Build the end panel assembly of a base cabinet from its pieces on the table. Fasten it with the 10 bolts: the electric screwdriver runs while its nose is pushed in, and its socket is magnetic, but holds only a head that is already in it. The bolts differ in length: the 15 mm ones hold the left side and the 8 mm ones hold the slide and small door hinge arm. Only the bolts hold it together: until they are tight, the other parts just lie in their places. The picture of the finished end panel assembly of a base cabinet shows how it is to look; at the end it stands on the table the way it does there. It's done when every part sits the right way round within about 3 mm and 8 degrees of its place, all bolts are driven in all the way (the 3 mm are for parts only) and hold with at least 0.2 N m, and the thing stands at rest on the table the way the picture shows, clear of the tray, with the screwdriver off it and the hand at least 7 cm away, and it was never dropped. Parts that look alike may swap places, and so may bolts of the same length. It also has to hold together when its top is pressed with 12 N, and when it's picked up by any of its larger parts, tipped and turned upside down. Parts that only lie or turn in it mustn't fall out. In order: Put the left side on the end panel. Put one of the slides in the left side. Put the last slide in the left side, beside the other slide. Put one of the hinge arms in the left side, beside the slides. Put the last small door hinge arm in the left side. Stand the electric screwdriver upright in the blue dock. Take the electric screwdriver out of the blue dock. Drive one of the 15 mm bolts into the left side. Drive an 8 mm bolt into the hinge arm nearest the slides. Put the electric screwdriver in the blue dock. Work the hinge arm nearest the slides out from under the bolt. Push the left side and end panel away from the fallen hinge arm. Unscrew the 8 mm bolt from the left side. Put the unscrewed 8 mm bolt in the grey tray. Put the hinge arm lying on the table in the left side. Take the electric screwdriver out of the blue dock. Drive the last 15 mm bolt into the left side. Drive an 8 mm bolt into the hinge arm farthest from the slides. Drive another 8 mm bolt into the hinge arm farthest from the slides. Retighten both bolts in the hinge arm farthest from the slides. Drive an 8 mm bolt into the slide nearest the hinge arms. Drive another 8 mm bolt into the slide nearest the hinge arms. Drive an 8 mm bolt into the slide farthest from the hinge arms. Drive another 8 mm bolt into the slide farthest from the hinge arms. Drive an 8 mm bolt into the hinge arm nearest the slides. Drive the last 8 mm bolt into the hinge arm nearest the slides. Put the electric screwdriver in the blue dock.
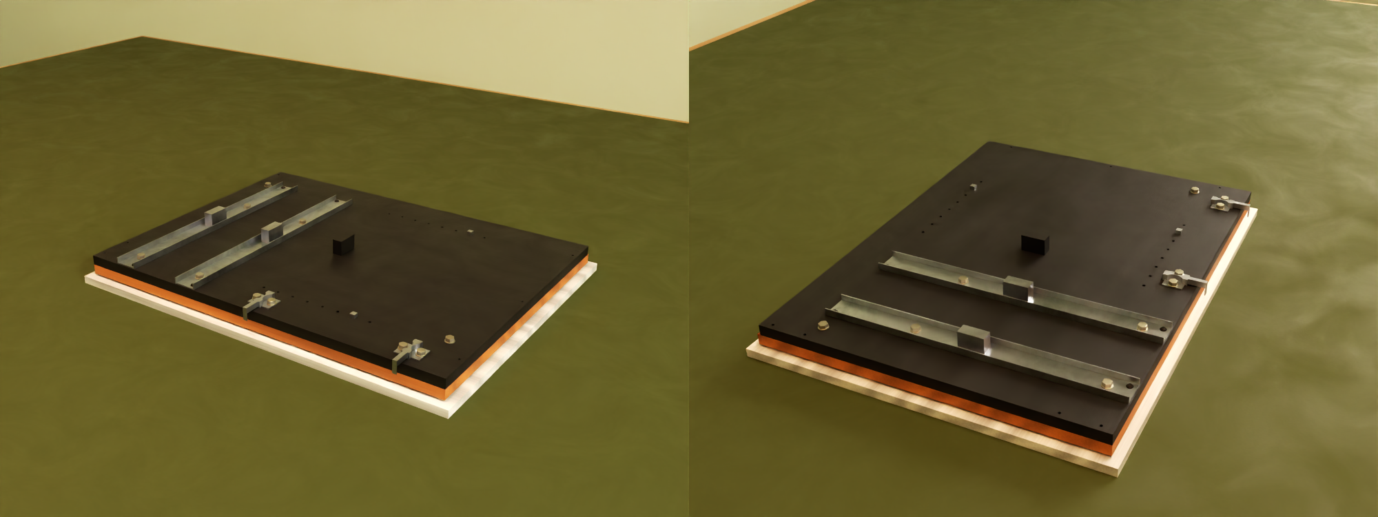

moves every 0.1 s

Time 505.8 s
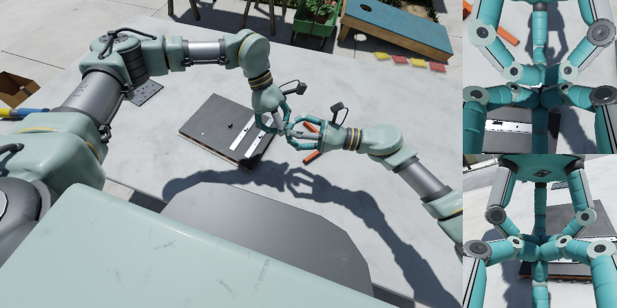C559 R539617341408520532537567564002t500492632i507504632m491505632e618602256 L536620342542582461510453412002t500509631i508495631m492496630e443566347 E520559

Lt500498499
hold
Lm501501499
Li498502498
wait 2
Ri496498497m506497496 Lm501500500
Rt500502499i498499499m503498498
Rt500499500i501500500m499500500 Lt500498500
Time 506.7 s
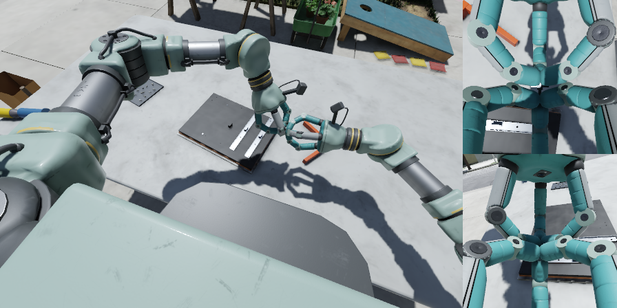C559 R539617341408520532537567564002t500492632i507504632m491505632e618602256 L536620342542582461510453412001t500509631i507495631m493496630e443566347 E520559

Rt500498500i501501500m498501500
Rt500497500i503502500m497501500
Rt500496500i503502500m497502500
Rt500495500i505503500m496503500 Lt500498499i497503498m502501499
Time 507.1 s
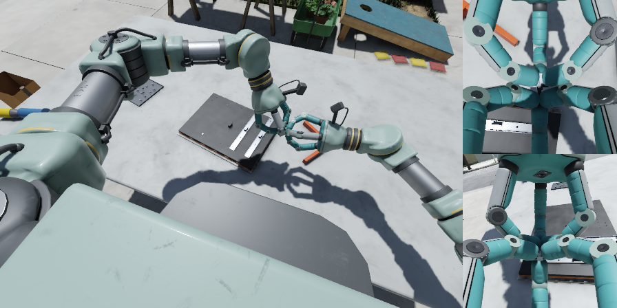C559 R539617341408520532537567564008t500489632i510505633m489506632e618602256 L536620342542582461510453412001t500508632i507495631m493496630e443566347 E520559

Ri504503500m498502500
Rt500497500
hold
hold
R501498498
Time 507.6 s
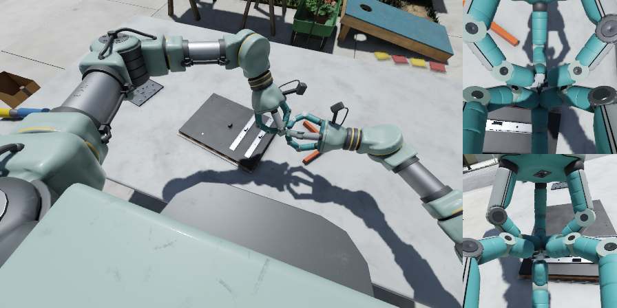C559 R539617341408520533537567564016t500484633i514508633m486508632e618602256 L536620342542582461510453412001t500508632i507495631m493496630e443566347 E520559

R503498497t500498500i501501500m498501500
R507497496i502501500
R511496494i501501500 Li497503497
R517495492t500494500i505503500m495503500
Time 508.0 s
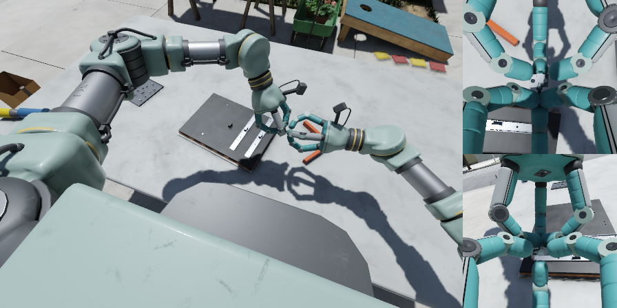C559 R540617340408520533537567564019t500483633i515509633m485509632e619602255 L536620342542582461510453412001t500508632i507495631m493496630e443566347 E520559

R524493490i505503500
R526493490
R524493491
R517495493
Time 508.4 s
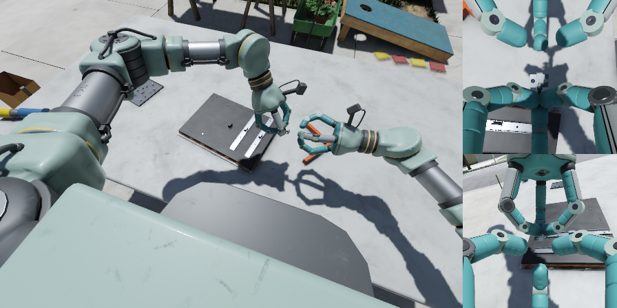C559 R548615338408520533537567564029t500477632i520512633m481511632e622600251 L536620342542582461510453412001t500508632i507495631m493496630e443566347 E520559

hold
hold
hold
hold
hold
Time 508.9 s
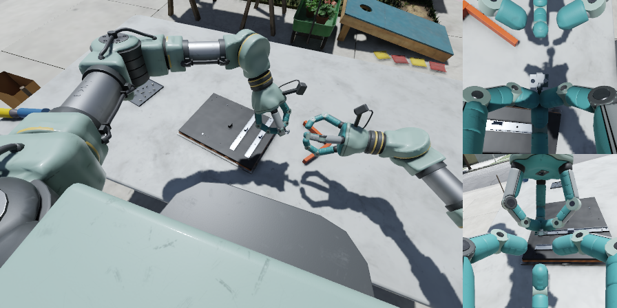C559 R551615337408520533537567564030t500477633i520512633m480512632e623599249 L536620342542582461510453412001t500508632i507495631m493496630e443566347 E520559

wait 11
Lt500498500
hold
hold
Lt500498499
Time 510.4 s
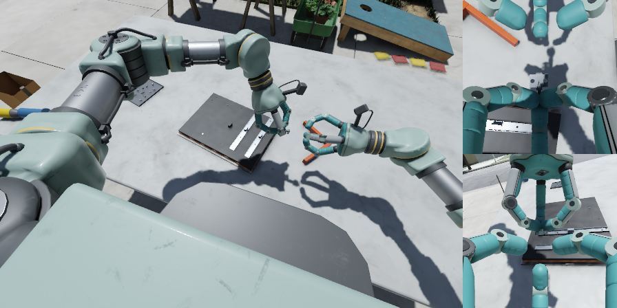C559 R551615337408520533537567564030t500477633i520512633m480512632e623599249 L536620342542582461510453412001t500508632i507495631m493496630e443566347 E520559

hold
hold
hold
hold
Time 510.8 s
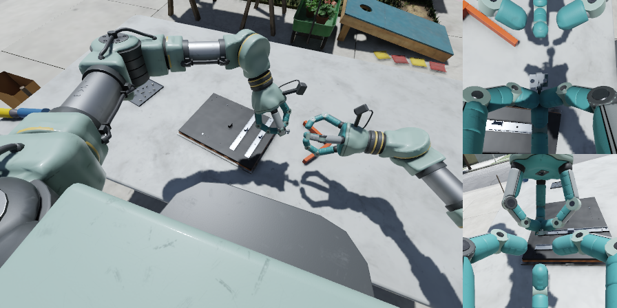C559 R551615337408520533537567564030t500477633i520512633m480512632e623599249 L536620342542582461510453412001t500508632i507495631m493496630e443566347 E520559

hold
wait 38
B499500497
B493502485
B485505467
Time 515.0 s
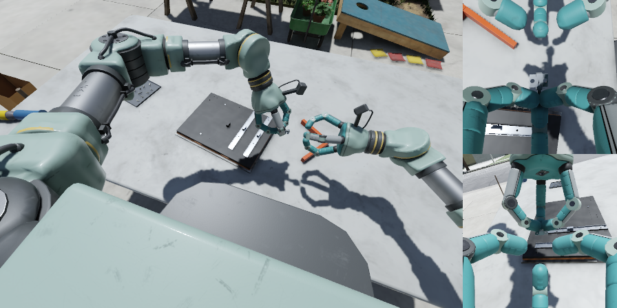C559 R551615335408520534538567564030t500477633i520512633m480512632e623599248 L537621341541582460509453412001t500508632i507495631m493496630e443566346 E520559

B478508450
B474510440
B472511437
B474510441
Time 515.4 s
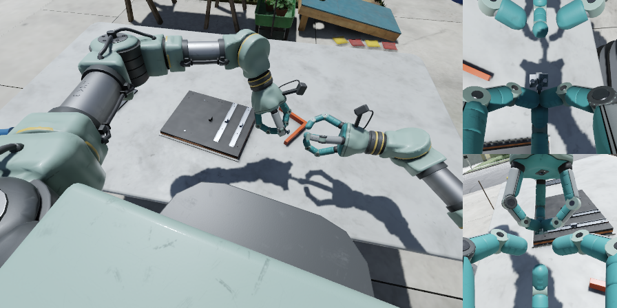C559 R554617332408520534538567564030t500477633i520512633m480512632e626601247 L539622337541582461508454412001t500508632i507495631m493496630e445569344 E520559

B480508453
R499500503 B488504471
L500501502 B495502486
B497502483
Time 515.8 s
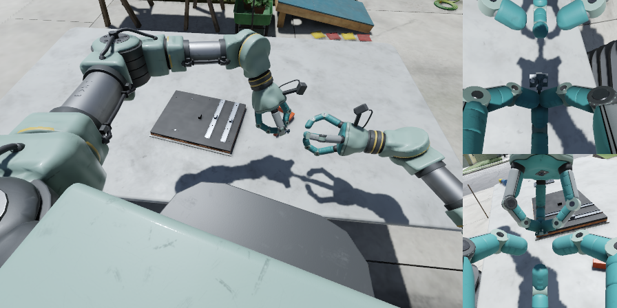C557 R553613337408520533537567564030t500477633i520512633m480512632e625597250 L538618343542582461509453412001t500508632i507495631m493496630e445564348 E520559

B495505467
B492507450
B489509440
B489509437
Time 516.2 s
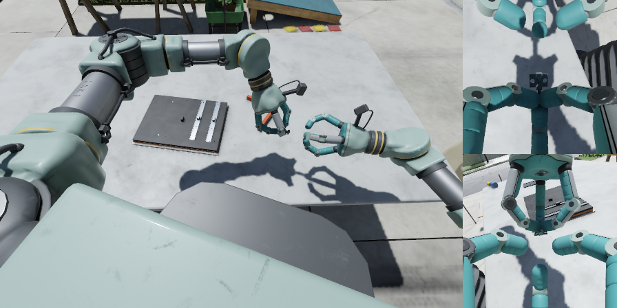C559 R552615335407520532536567565030t500477633i520512633m480512632e625599248 L537621340542582461510453412001t500508632i507495631m493496630e444566344 E520559

B490508442
B492506454
B495504472
B498502486
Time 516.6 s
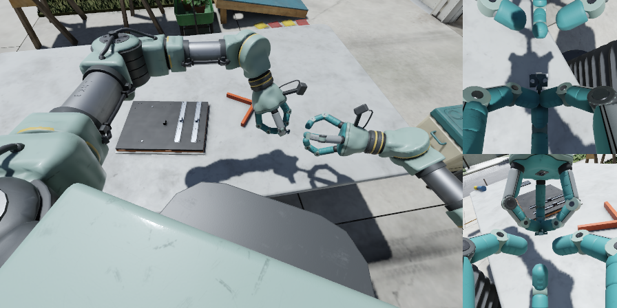C559 R547615337407520532536567565030t500477633i520512633m480512632e621599251 L533621342542582461510453412000t500508632i507495631m493496630e440567347 E520559

B498502483
B496505467
B494508449
B493509439
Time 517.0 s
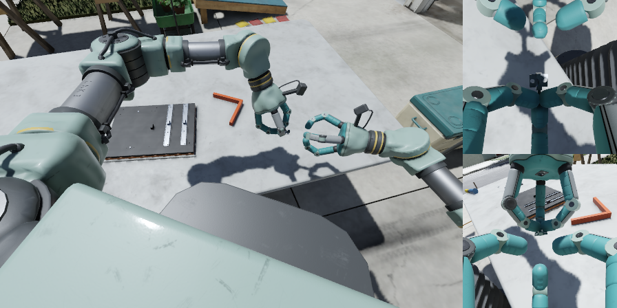C559 R549615335408520534538567564030t500477633i520512633m480512632e620599250 L534621340542582460509453412000t500508632i507495631m493496630e439567345 E520559

B493510436
B493509442
B494507454
B497504472
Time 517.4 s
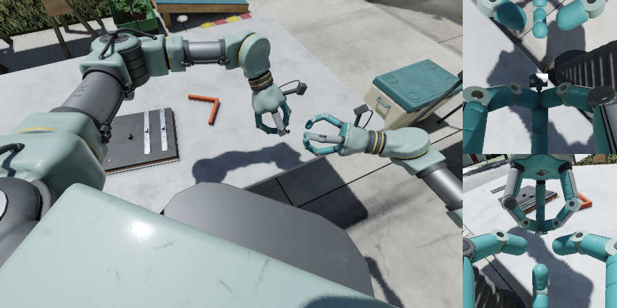C559 R551612335408520534538567564030t500477633i520512633m480512632e623597249 L536618341542582461509453412000t500508632i507495631m493496630e443564347 E520559

hold
hold
hold
hold
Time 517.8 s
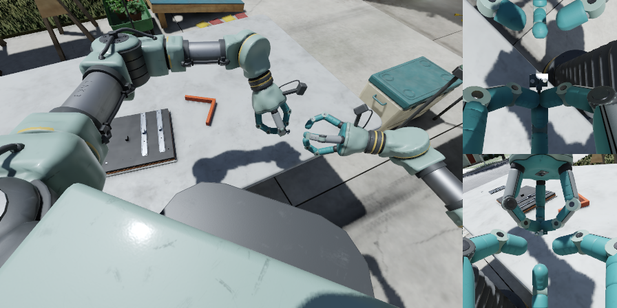C559 R550612335407520532537567564030t500477633i520512633m480512632e622596248 L535618340542582461510453412000t500508632i507495631m493496630e442563345 E520559

hold
Li497503498
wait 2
Li497503497
hold
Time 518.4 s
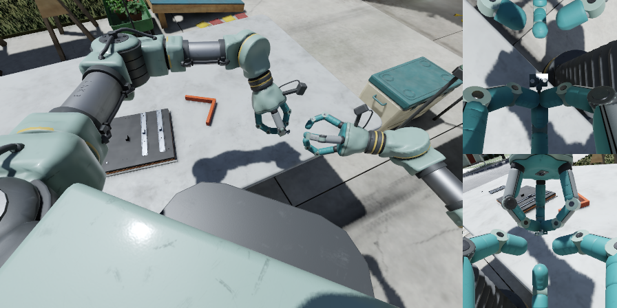C559 R550612336408520533537567564030t500477633i520512633m480512632e623597248 L535618341542582461510453412000t500508632i507495631m493496631e442564346 E520559

hold
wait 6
Lt500497499
hold
hold
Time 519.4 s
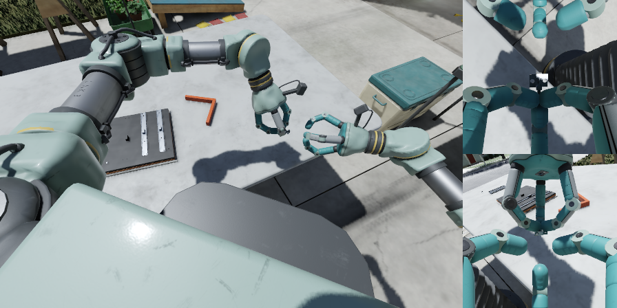C559 R550612336408520533537567564030t500477633i520512633m480512632e623596249 L535618341542582461509453412000t500507632i507495631m493496631e443564346 E520559

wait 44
Li497503498
Lt500498498
hold
Lt500497498m502502499
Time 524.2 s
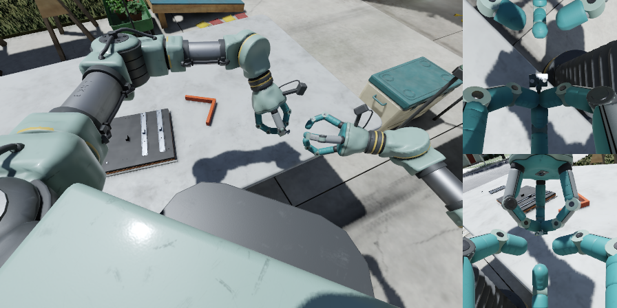C559 R550612336408520533537567564030t500477633i520512633m480512632e623596249 L535618341542582461510453412000t500507632i507495632m493496631e442564346 E520559

Li496504497
hold
Li497503497
hold
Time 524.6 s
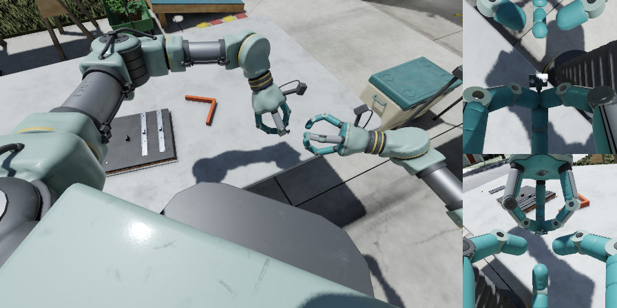C559 R550612336408520533537567564030t500477633i520512633m480512632e623596249 L535618341542582461510453412000t500507632i507495632m493496631e443564346 E520559

hold
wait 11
R500498499 L498499499500499500500
R502497497499500498500 L496499500499497501500t500498499
R507495494497501496500 L492499501497494503500
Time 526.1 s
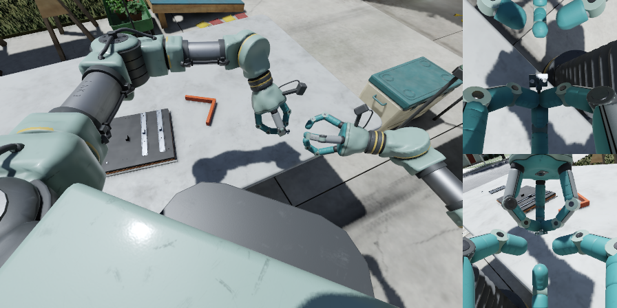C559 R550612336408520533537567564030t500477633i520512633m480512632e623596248 L535618341542582461510453412000t500507632i507495631m493496631e442564346 E520559

R513492489494501492500 L487499503495489507500
R519489483492502489500 L480499505493483510500t500497498
R526485476489502484500 L473500508491476514500
R532481471486503481500 L467501510488470517500
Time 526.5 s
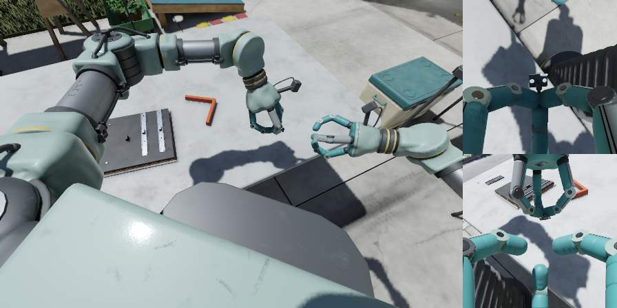C559 R555610331411531532545568559030t500477633i520512633m480512632e628589245 L530618342541583462527450418000t500507632i507495631m493496631e438562345 E520559

R538477467483504477500 L461502511486465520500i497504497
R543476464482505475500 L457502513484461522500
R546475463481506473500 L455502514484458523500
R547475462481507472500 L455502515485457523500
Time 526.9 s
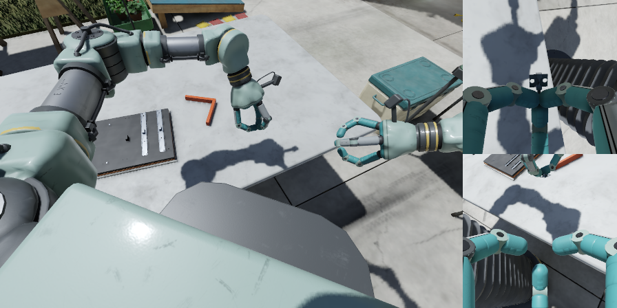C559 R568604322423557528563564544030t500477633i520512633m480512632e637572239 L518619347536586464565449444000t500507632i507495632m493496631e431561345 E520559

R547475463481508471500 L454503514485456523500
R547475462482508471500 L454503513486456523500
R547475461483509471500 L453504513486456523500
R548475460483509471500 L453504513487455523500
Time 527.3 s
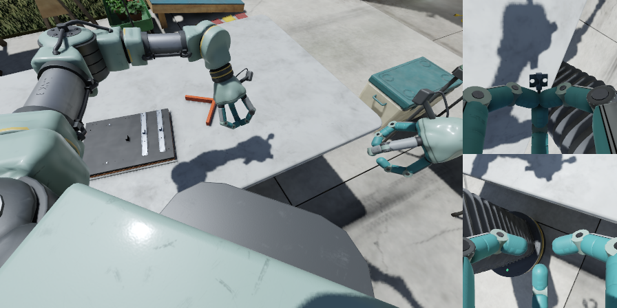C559 R583598310446582520583549527030t500477633i520512633m480512632e641557233 L504621352531589466592463488000t500507632i507495632m493496631e422559343 E520559

R547476460484510471500 L453504514488455522500
R546477461485510471500 L453503514489454522500
R543478463486510472500 L453502514489454522500
R539479466488509474500 L453502514490454521500
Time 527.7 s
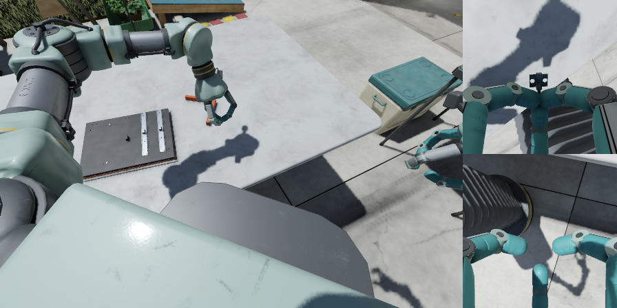C559 R598592298474596510596525512030t500477633i520512633m480512632e642547229 L490622356526591469592487537000t500507632i507495632m493496631e414557341 E520559

R534482472490508477500 L453502514490454521500
R528486478492506481500 L453502514491453521500
R520489484493504486500 L453502515492453521500
R513492489495503491500 L454502515493453520500
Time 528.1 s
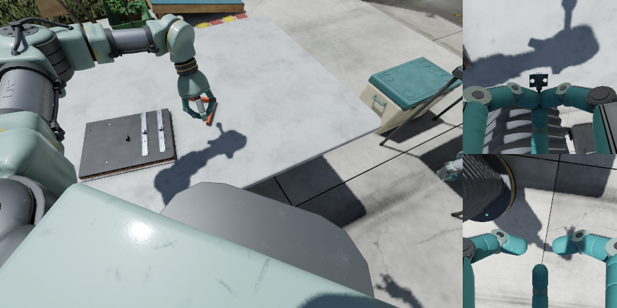C559 R608588291495600502600505503030t500477633i520512633m480512632e642542227 L476623361520593470564510576000t500507632i507495632m493496631e408555338 E520559

R507495493 L454503516494453520500
L455503515494452520500
L454503515495452519500
R500499499500500499500 L454502515495452519500
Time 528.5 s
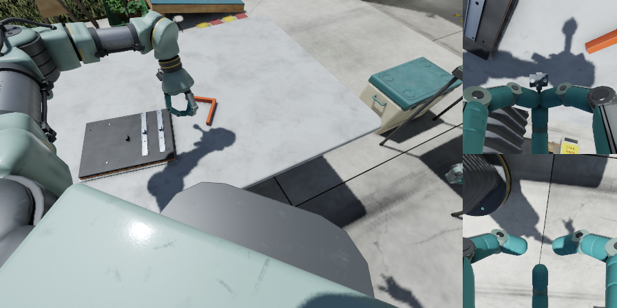C559 R610587289499600499600501501030t500477633i520512633m480512632e642541227 L463624366514595473517525595000t500507632i507495632m493496631e403554335 E520559

L454502515496452518500
L455502514497451518500
L455501514498451518500
L455501513498451518500
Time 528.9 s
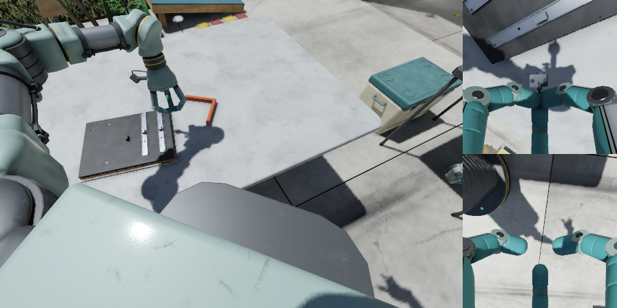C559 R610587289500600499600500501030t500477633i520512633m480512632e642540227 L449625371509596475463526589000t500507632i507495632m493496631e398554332 E520559

L455501514499451518500
L455502514500451517500t500498499
L455503514501451517500
L454504514501451516500
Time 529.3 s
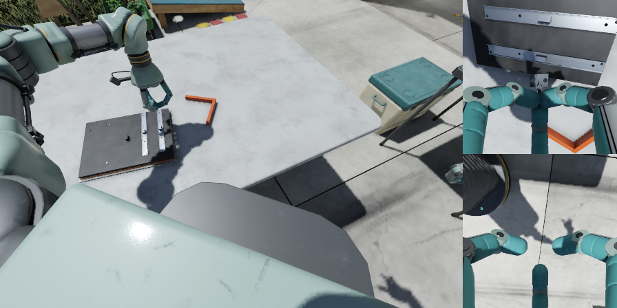C559 R610587289500600499600500501030t500477633i520512633m480512632e642540227 L437626375504597477425518563000t500507632i507495632m493496631e395554330 E520559

L454503514502451516500
L454503514503450515500
L454502514504450515500
L454502514504450515500
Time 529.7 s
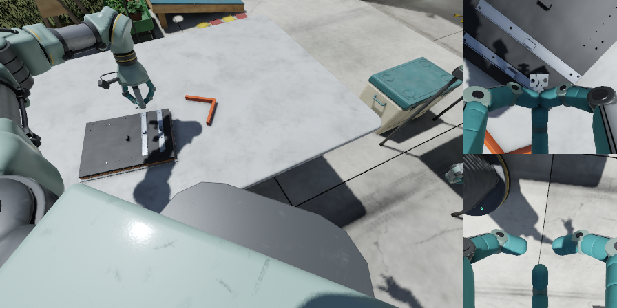C559 R610587289500600499600500501030t500477633i520512633m480512632e642540227 L421628380499598481401501511000t500507632i507495632m493496631e393555329 E520559

L454502513505451514500
L455504512505452514500e501501501
Re500498502 L459507511506455513500
L463510511505460511500e506506504
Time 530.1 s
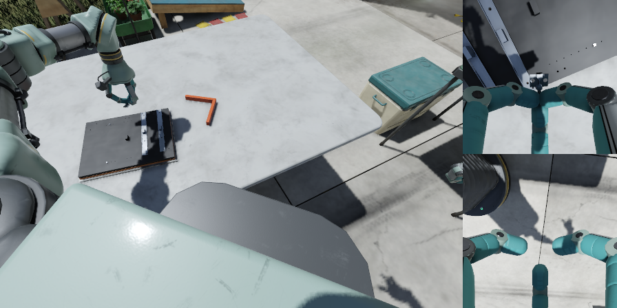C559 R610587289500600499600500501030t500477633i520512633m480512632e642540227 L408629385493598483409487461000t500507632i507495632m493496631e393555328 E520559

L470514509505467509500
L476520507504474507500
L483524504503482505500
L489525502502489503500
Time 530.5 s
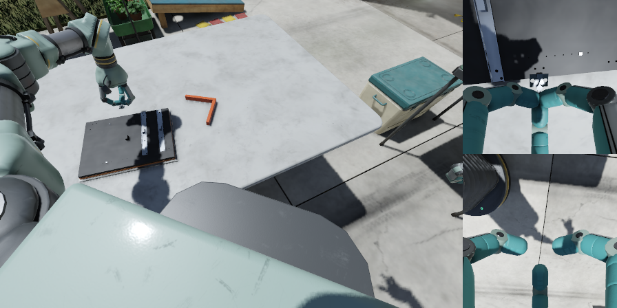C559 R610586289500600499600500501030t500477633i520512633m480512632e642540227 L400634388490598485427482434000t500507632i507495632m493496631e394558329 E520559

L495524501
L498520500
L500515499
L500510499i496503497
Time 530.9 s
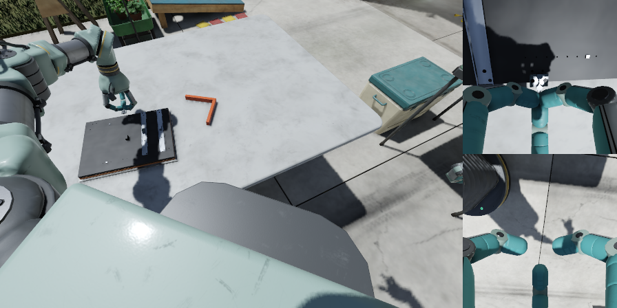C559 R610586289500600499600500501030t500477633i520512633m480512632e642540227 L398641388490598485430482431000t500507632i507495632m493496631e397562330 E520559

hold
hold
hold
hold
hold
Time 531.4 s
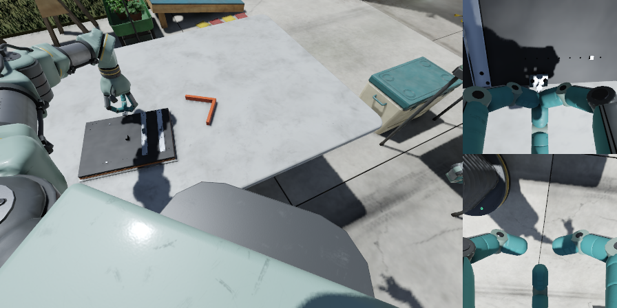C559 R610586289500600499600500501030t500477633i520512633m480512632e642540227 L398643388490598485430482431000t500507632i507495632m493496631e397563330 E520559

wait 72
L500501499501500501500
L499503499502500502500
L499505498503500502500
L499506498504500502500
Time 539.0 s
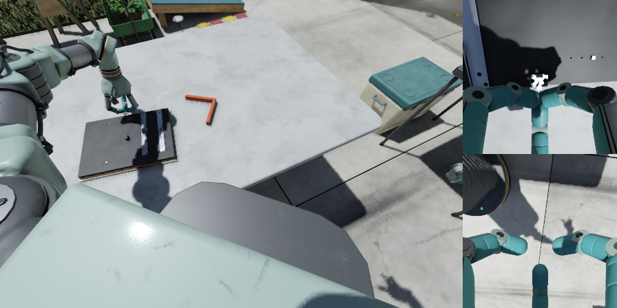C559 R610586289500600499600500501030t500477633i520512633m480512632e642540227 L398644388488598487430482431000t500507632i507495632m493496631e396563330 E520559

L499506498504500502500
L499506499
L499506498502500501500
L500506498
